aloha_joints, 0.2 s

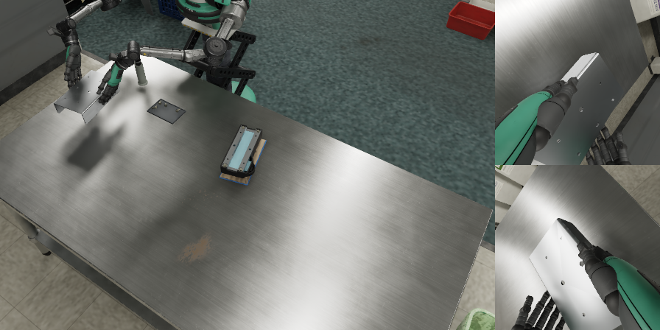R joints 84 36 -58 65 93 -64 90, 711 -117 178, 6 95 -31, 59 -29 -76, 30, tips 55 104 74, 27 144 97, 5 154 101, -18 145 97, -40 123 85. L joints 84 19 -63 73 67 -55 135, 709 -63 184, 30 -93 -22, -45 -34 82, 30, tips 56 -104 74, 27 -143 97, 4 -155 100, -18 -145 97, -40 -123 85. Torso joints 170. Base. Camera 1525 1273 1349, -52 -36 -77, -56 83 -1
[1.470, 0.340, -1.104, 1.266, 1.164, -0.968, 2.358, 0.32, 0.056, -0.104, 0.074, 0.027, -0.143, 0.097, 0.004, -0.155, 0.100, -0.018, -0.145, 0.097, -0.040, -0.123, 0.085, 1.471, 0.631, -1.016, 1.140, 1.622, -1.114, 1.567, 0.31, 0.055, 0.104, 0.074, 0.027, 0.144, 0.097, 0.005, 0.154, 0.101, -0.018, 0.145, 0.097, -0.040, 0.123, 0.085, 0.170, 0.000, 0.000, 0.000]

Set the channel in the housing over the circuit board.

[1.473, 0.326, -1.075, 1.265, 1.202, -0.948, 2.324, 0.16, 0.056, -0.104, 0.074, 0.028, -0.138, 0.102, 0.005, -0.140, 0.114, -0.017, -0.138, 0.105, -0.040, -0.123, 0.085, 1.481, 0.609, -0.991, 1.125, 1.665, -1.137, 1.542, 0.16, 0.055, 0.104, 0.074, 0.027, 0.135, 0.105, 0.005, 0.141, 0.113, -0.017, 0.141, 0.103, -0.040, 0.123, 0.085, 0.170, 0.000, 0.000, 0.000]
